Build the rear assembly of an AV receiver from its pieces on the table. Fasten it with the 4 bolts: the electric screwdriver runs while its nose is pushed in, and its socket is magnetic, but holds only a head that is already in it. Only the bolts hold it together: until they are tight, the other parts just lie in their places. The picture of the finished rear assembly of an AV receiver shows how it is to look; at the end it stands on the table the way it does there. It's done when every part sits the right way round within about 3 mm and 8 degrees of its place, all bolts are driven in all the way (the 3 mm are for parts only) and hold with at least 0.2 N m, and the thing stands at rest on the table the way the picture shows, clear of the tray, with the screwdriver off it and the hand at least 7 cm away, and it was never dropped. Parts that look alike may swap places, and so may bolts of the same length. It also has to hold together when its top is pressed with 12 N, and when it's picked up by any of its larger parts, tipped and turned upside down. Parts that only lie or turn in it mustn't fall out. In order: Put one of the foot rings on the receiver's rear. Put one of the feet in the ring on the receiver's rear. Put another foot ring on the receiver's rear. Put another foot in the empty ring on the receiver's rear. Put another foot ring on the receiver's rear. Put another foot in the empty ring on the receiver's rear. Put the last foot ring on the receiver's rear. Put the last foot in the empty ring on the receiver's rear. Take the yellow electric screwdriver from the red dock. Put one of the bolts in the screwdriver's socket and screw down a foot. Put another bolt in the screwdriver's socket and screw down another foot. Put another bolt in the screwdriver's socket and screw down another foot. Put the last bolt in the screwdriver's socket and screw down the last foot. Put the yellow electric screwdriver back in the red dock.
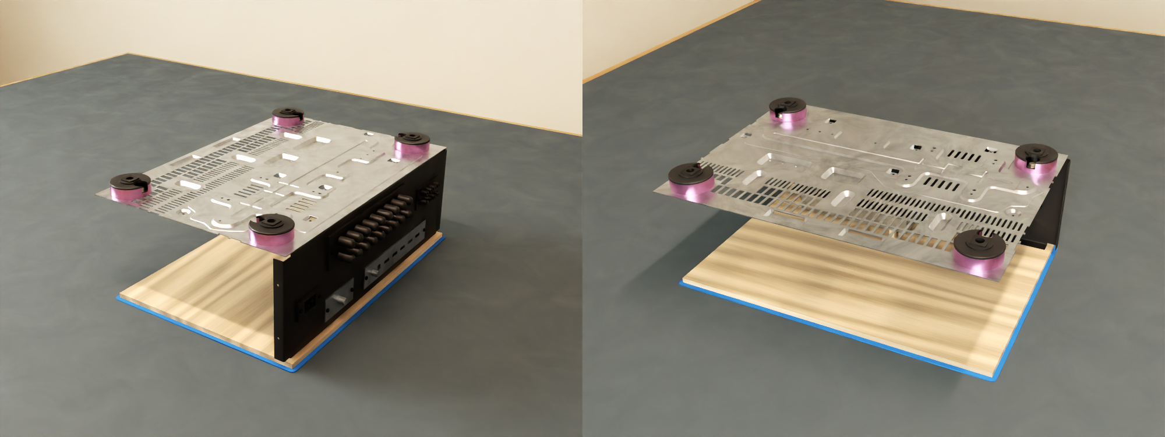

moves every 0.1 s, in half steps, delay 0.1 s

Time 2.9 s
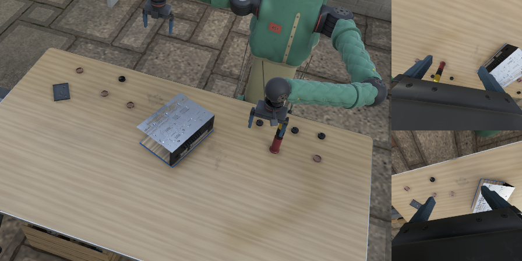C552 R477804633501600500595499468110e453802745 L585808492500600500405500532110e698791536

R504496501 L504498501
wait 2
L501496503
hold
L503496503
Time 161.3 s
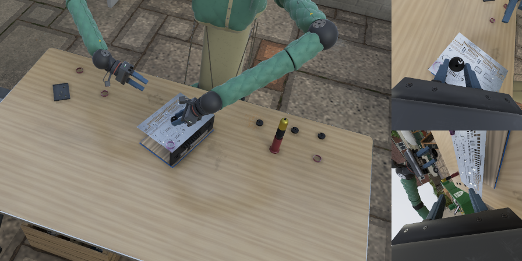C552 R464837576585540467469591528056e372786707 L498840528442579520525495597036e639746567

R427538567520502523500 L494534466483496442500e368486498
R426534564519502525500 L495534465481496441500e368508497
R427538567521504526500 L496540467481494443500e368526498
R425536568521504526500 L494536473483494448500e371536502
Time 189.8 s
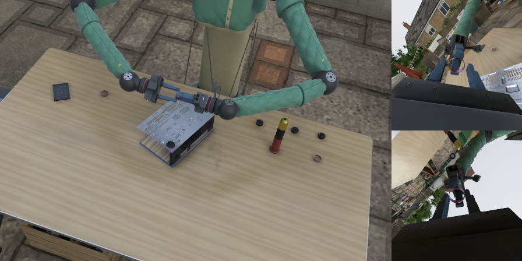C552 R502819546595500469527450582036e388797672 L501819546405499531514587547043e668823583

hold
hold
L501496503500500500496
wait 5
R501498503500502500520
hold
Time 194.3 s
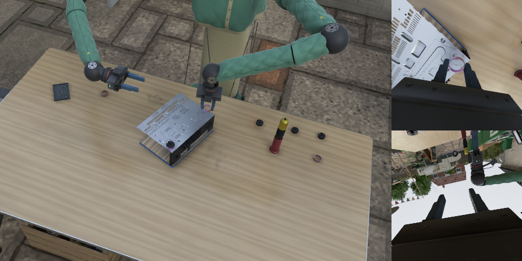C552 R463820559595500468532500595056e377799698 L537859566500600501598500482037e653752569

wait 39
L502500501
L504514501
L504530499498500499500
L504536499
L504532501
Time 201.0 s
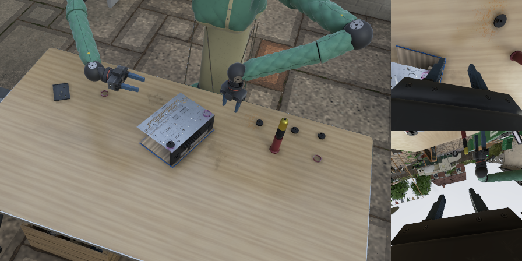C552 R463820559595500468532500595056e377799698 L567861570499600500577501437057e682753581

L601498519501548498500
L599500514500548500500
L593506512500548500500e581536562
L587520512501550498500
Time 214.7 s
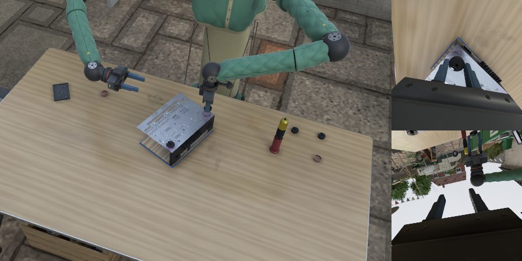C552 R463820559595500468532500595056e377799698 L538858564503600500482500402036e655762569

L499522502492500466500
L499518502494502475500e423494485
L501512503496502488500
L503506503498500499500
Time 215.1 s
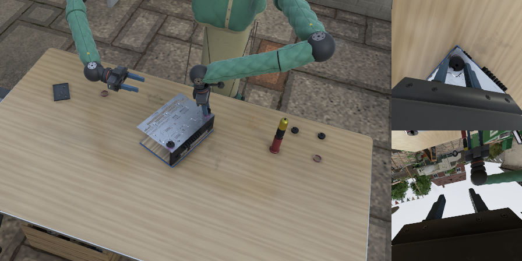C552 R463820559595500468532500595056e377799698 L537863565525597495482500402036e640759566

L501504504502500507500
L499500504503500516500
L499502502504500525500
L502502501505500529500
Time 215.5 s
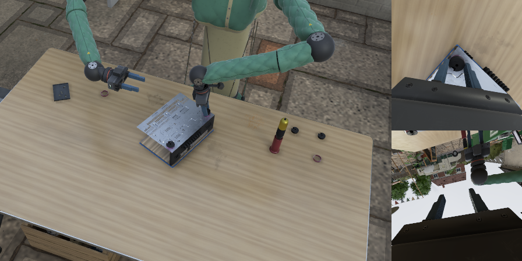C552 R464820559595500468532500595056e377798698 L537864565521598495482499402036e642760566

L506502502505500529500
L506502502503500522500
L506506502
hold
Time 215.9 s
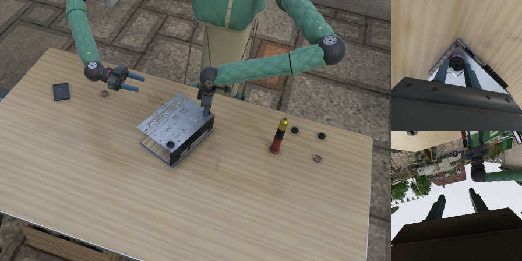C552 R463820559595500468532500595056e377798698 L537865565502600499482499402036e654766568

hold
L502498501
hold
hold
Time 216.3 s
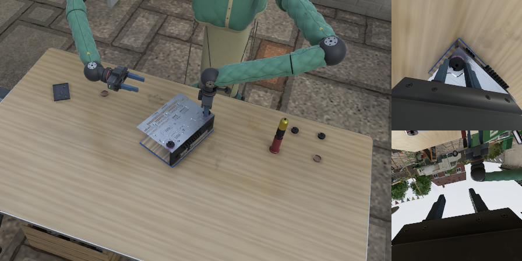C552 R463820559595500468532500595056e377799698 L537866565501600499482499402036e655766568

hold
hold
hold
hold
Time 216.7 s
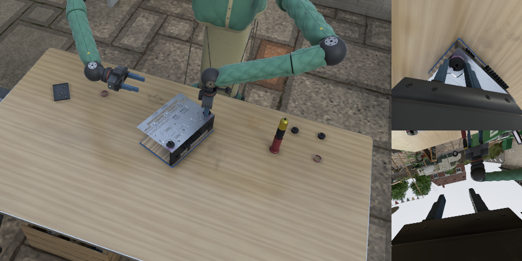C552 R463820559595500468532500595056e377798698 L537866565501600499482499402036e655766568

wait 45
L502496501
hold
L502494501
hold
hold
hold
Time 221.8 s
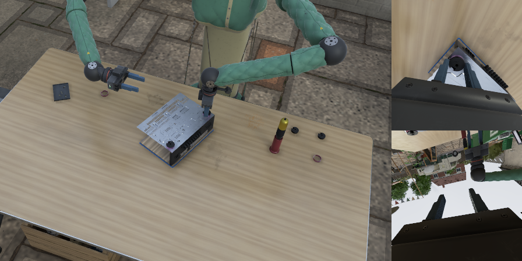C552 R463820559595500468532500595056e377798698 L537866565501600499482499402036e655766568

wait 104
L504498501499500502520
hold
L503498503500500500500
hold
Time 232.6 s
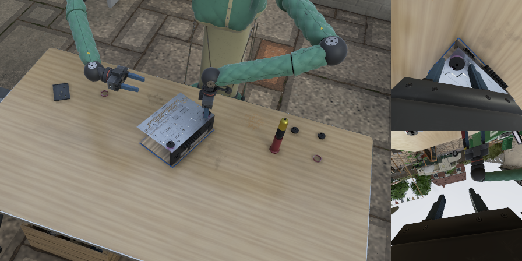C552 R463820559595500468532500595056e377798698 L537866565501600499482499402056e656766568

R508498501 L502488501
R523498495 L505468497
R542496488 L516456484
R561496482 L538460460500504500500
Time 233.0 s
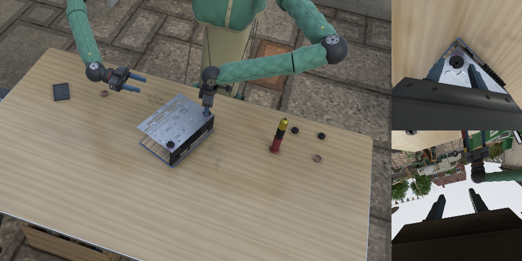C552 R466820558595500468532500595056e377799697 L538862565501600499482499402056e656765569

R573496478 L559470435500508500500
R580496474 L567478423502508501500e543496516
R581496472 L569480418500508500500
R576496474 L567480419500508500500
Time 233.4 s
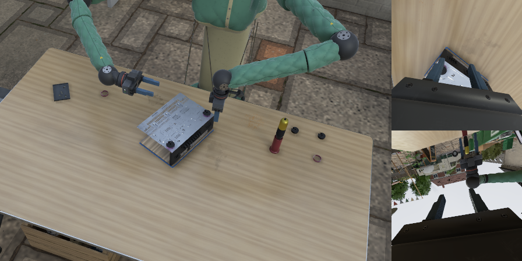C552 R482820553595500468532500595056e381801689 L550856550501600500477500403056e666762572

R561494482e528506448 L568478421500508500500e534500513
R546498490 L574482428500508500500
R528498497 L581486432498508499500
L587490440498508499500e538508519
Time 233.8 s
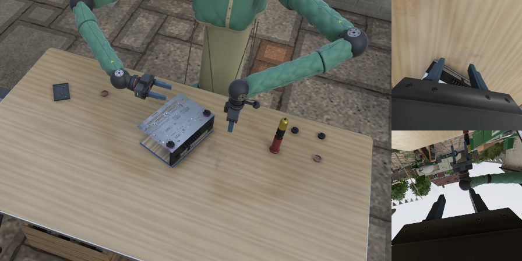C552 R493820549595500468532500595056e385802680 L565853533500600500471500404056e677761577

R502496501 L590490450500508500500
R499496502 L594492457500508500500
L599494463500508500500e544508525
L600496470500508500500
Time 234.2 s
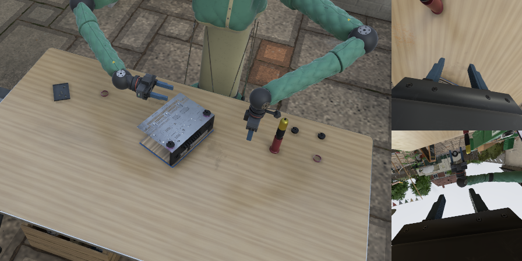C552 R494820549595500468532500595056e385803679 L585851522500600500465500406056e689762584

L601498474500508500500
L602502477498508499500
L600502478498508499500e537508529
L604510484500510500500
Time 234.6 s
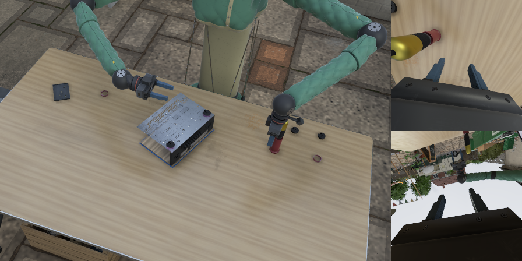C552 R494820548595500468532500595056e386802679 L608852515500600499459499409056e702764592

L602518491500510500500
L599526499501508498500
L594534508501508498500
L594540516500508500500e532516532
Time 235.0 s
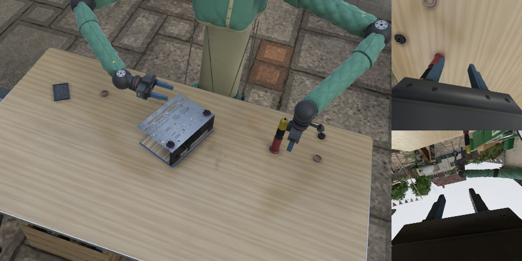C552 R494820549595500468532500595056e385802679 L630857513500600500453500412056e713767601

L589546523500508500500
L584550528498508499500
L583554529500508500500
L587554531500508500500
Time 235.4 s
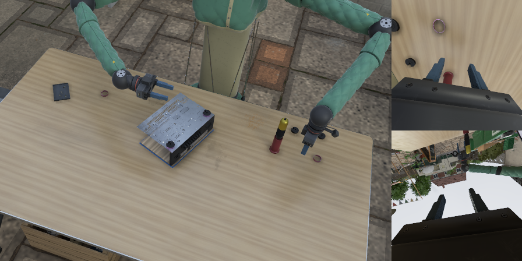C552 R494820549595500468532500595056e385802679 L649868518500600500448499415056e722770611

L585552530500508500500
L582552527500508500500
L563548521500506500500
L530538510
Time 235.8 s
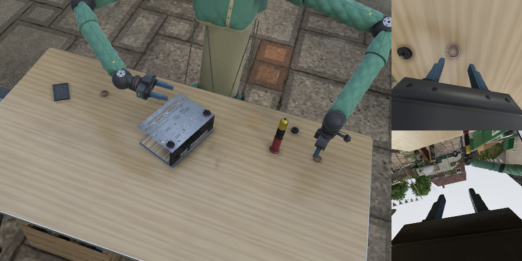C552 R494820549595500468532500595056e385803679 L667881523499600500443500418056e730774621

L509526505
L499510504
hold
hold
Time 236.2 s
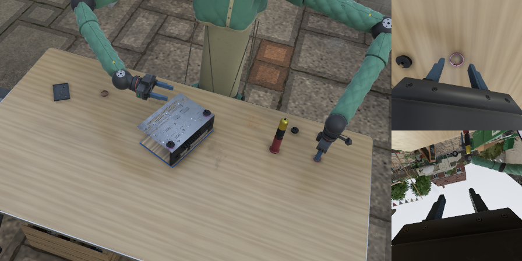C552 R494820548595500468532500595056e385803679 L669886524499600500442500418056e730776622

hold
hold
hold
hold
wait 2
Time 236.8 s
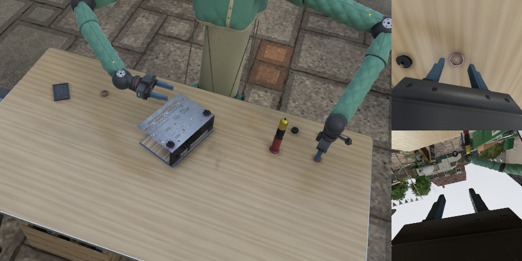C552 R494820548595500468532500595056e385803679 L669886524499600500442500418056e730776622

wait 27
L499496502499500497493
L499508502499502497500e484498478
L499524502501506498500
L499534502
L501536503
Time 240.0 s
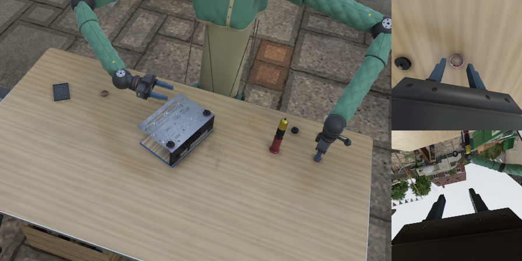C552 R494819549595500468532500595056e386802679 L669889524501600500441500420049e729775620

L501522503498500499500
L499508502
hold
L499494504500500500484
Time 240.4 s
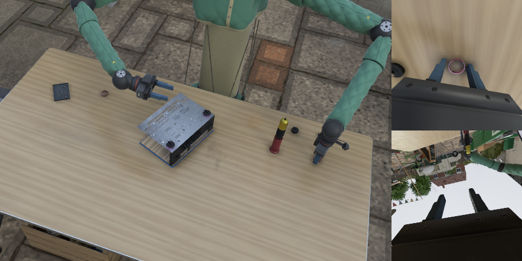C552 R494820548595500468532500595056e386802679 L670895524501600500440500420049e728777619

hold
L499496502
hold
hold
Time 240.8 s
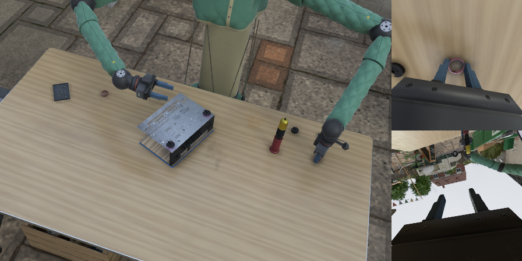C552 R494820548595500468532500595056e386802679 L670895524501600500440500420037e728777619

L499496502500500500496
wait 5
L499492502
L497476501
L488458498500498500500
L459446489506488508500
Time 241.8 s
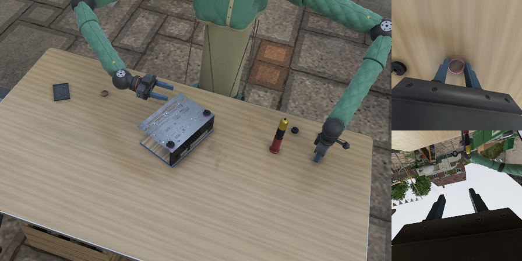C552 R494820548595500468532500595056e386802679 L669892524501600500440500420037e728777619

L430446477511478516500
L412452467515472520500
L405460462515470520500
L403462462516470522500e444502435
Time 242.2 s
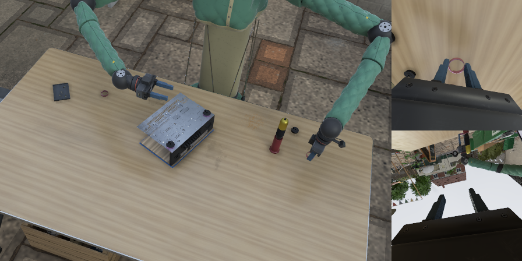C552 R494820548595500468532500595056e386802679 L654882518489599507455502411037e724776614

L404464464516470522500
L402462466514468521500
L397460468513468523500
L396458472515468524500e447510449
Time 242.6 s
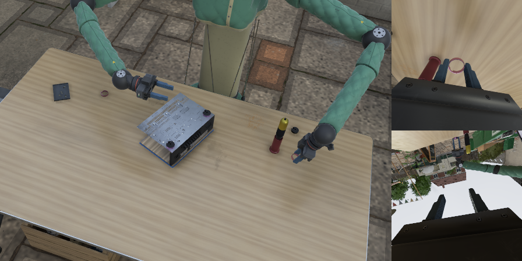C552 R494820548595500468532500595056e386801679 L633875510471595514476507403037e715776603

L394458476518468523500
L393456486521472520500
L391454498525474519500
L394458509528476518500e443510456
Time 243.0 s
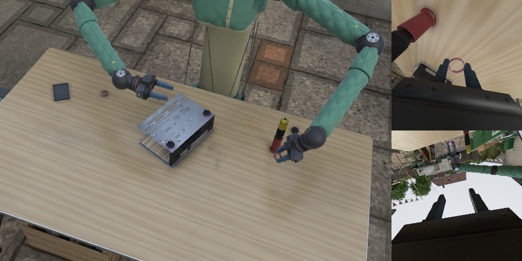C552 R494820548595500468532500595056e385803679 L610866505453586519496519402037e706777595

L395456512530476518500
L396454514530478518500
L396456516530478518500
L394454515528478518500e450514467
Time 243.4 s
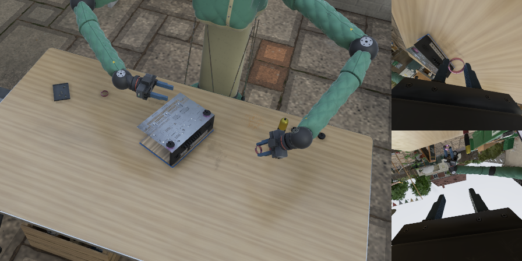C552 R494820549595500468532500595056e386801679 L587858508438574528508541409037e698779589

L391454517530476518500
L395452518530476518500
L400452522530478516500
L403450527530478516500e459516476
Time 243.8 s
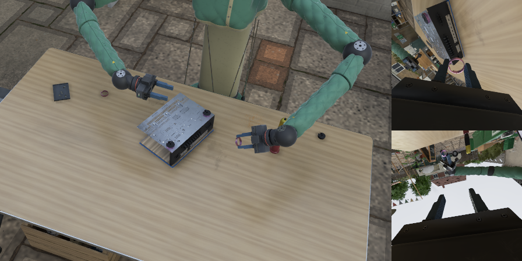C552 R494820548595500468532500595056e386801679 L565848511425558531517562423037e691781584

L402452535532480517500
L407454541534484518500
L409454546537490516500
L412456551537492514500e454524479
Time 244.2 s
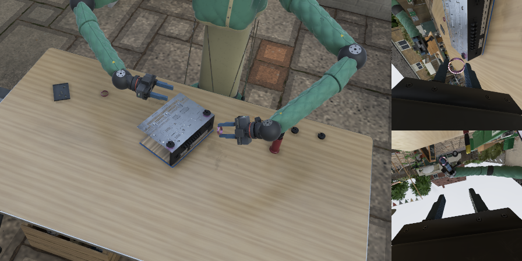C552 R494820549595500468532500595056e385802679 L544838519415541533517581444037e685784581

L416456557537492514500
L415456560537492514500
L414456562537492516500e459536484
L414454562537492516500
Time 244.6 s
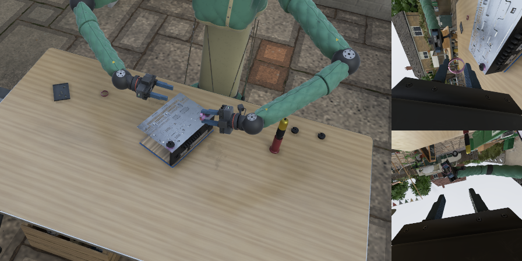C552 R494820549595500468532500595056e385802679 L525830530410522537511595470037e679788579

L414456562537492514500
L420464558534492513500
L426472551526494511500
L444482534515496507500e456526487
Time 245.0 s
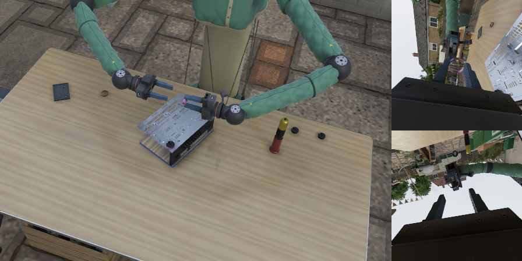C552 R494820549595500468532500595056e385802679 L507821543406503535502600496037e673795577

L461490523
L482494509
hold
hold
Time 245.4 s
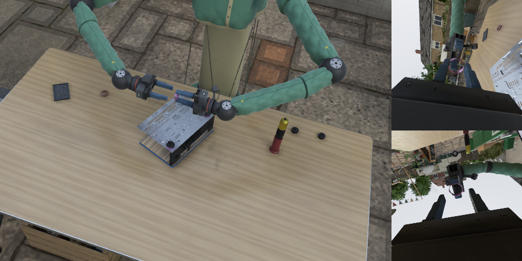C552 R494820549595500468532500595056e386802679 L500820546406500534500600500037e668798575

hold
hold
L501498503
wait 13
R509498499500500500493
R524498491
R536500487501498503500
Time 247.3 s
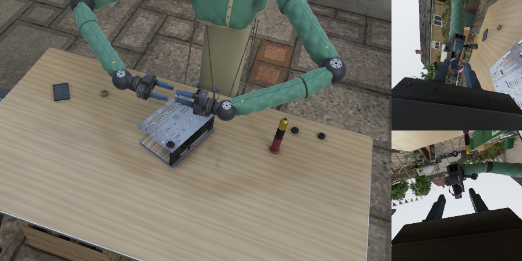C552 R495820548595500468532500595056e386802679 L500820547406500534500600500037e668798575

R538500487
R528498492500500500500
hold
hold
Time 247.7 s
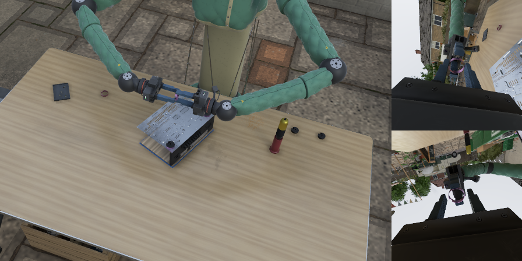C552 R502820545595501468532499595049e389802674 L500820546406500534500600500037e667798575

hold
R501496503500500500484
hold
hold
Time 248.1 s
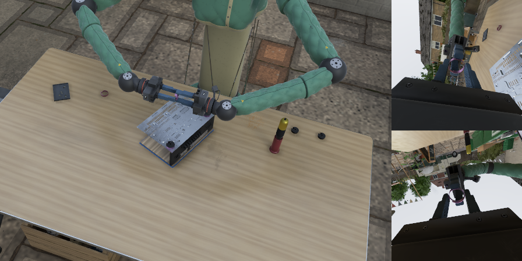C552 R501820545595501468532499595036e389802674 L500820547406500534500600500037e668798575

R501498503
R501498503500500500496
hold
R501496503
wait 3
L501496503500500500520
hold
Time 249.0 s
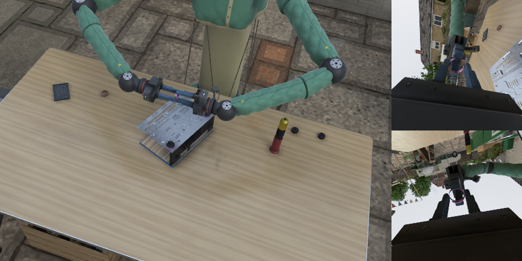C552 R501820545595501468532499595036e389802674 L500820547406500534500600500037e668798575

hold
hold
hold
R491498508 L511498497
R476500515499500502500 L530496491
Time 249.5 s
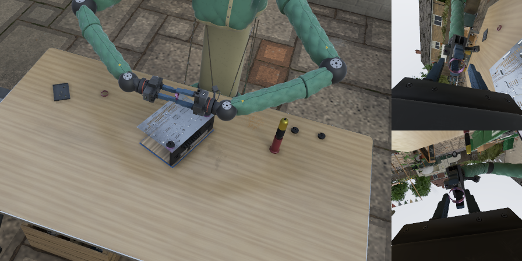C552 R502820545595501468532499595036e389802674 L500820547406500534500600500057e668798575

R478512529499498516500 L557504494500500494500
R497526541498494537500 L580518505499500483500
R510536547496492551500 L595524512499498477500
R515538549496490556500 L598524516499496472500e560434522
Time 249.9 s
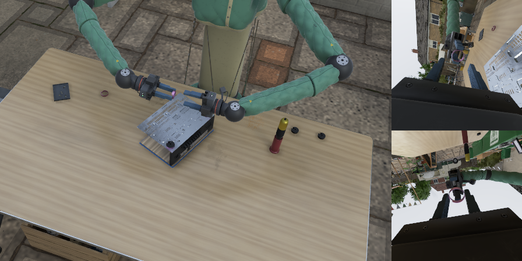C552 R498824551594512470530504595036e385795677 L511822545406505534506600500057e677794578

R515540549498490556500e505396472 L596522515499496470500
R512540548498490558500e509416473 L596522515500496468500
R511542550496490558500e513434473 L597526519499494466500
R511538550496490556500e519428468 L594522521498494468500e549438531
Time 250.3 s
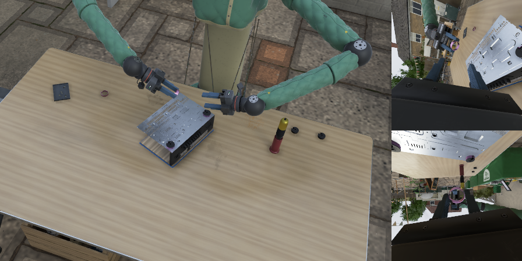C552 R501833561584549475519517597036e384773675 L532828548408525530526596500057e692778585

R511534550500488552500 L594518521500496468500
R512540554503484554500 L603528519501496466500
R512532552507480555500 L602518517498496468500
R509536556509478556500 L604520517498496468500
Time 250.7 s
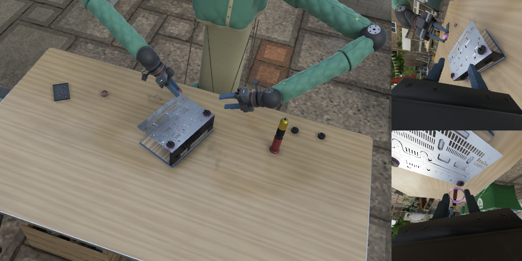C552 R504842572561577481502522598036e389753668 L553833552415546526548588502057e705765595

R507534555510478554500 L601518519499496466500
R506534557510478554500 L601516519499494466500e543492544
R507534555510478552500e577466426 L601516519501494466500e546514547
R508532551508478551500e573494427 L605524520501496466500e543520548
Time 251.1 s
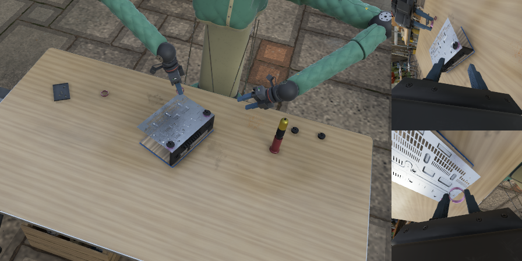C552 R505850583528596494480512597036e404733654 L575838556427565522567574504057e717759606

R505534542507482542500e554524438 L603528521499496466500e539522547
R503532524503490522500e525542458 L601530521499494466500
R500532513 L597538519499494466500e528522537
L592544516496492467500
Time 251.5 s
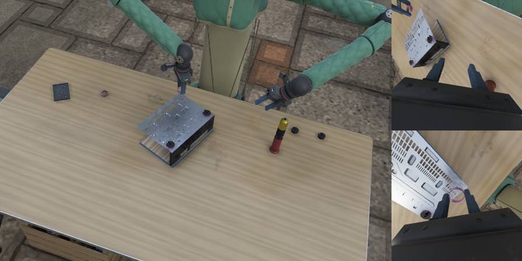C552 R506858591499600500466499594036e413734644 L598845559444581519583556507057e728763619

R501502504 L592554514494490466500
L590554513492490468500
L590560515494490468500
L588560514494490468500
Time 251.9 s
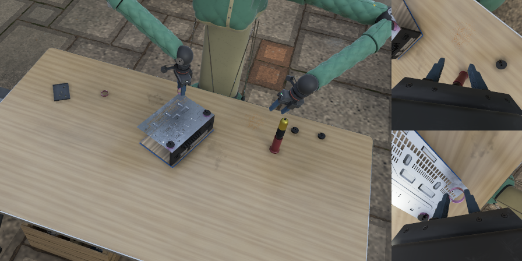C552 R506860592500600500466500594036e413737644 L618856562463592512593536511057e735768629

L584560513494490468500
L582564514492490468500
L579566516493490470500
L573560516492492472500
